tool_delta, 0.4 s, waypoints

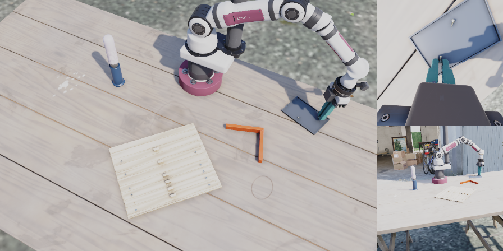R 477 1064 753, -15 99 -2, -14 0 99, 6. Camera 1091, 0 83 56, 100 0 0

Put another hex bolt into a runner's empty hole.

R557475480506512460494
